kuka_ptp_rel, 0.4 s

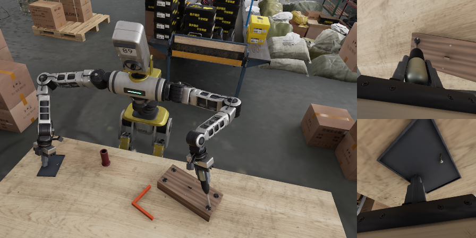R joints 57 80 -85 105 -121 51 -129, 416 -423 18, 33 -8 -94, 24 97 1, 0. L joints 114 73 -112 107 -105 90 3, 441 431 218, 19 32 -93, -45 -81 -37, 36. Torso joints 385. Base. Camera 1074 384 1077, -75 -11 -65, -20 98 7

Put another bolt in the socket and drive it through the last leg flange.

R: PTP_REL {A1 3.12, A2 -0.35, A3 3.58, A4 3.06, A5 8.26, A6 6.56, A7 1.61}
L: PTP_REL {A1 2.05, A2 -0.62, A3 2.04, A4 -0.40, A5 1.60, A6 3.59, A7 -0.97}
L: GRIP(25.6)
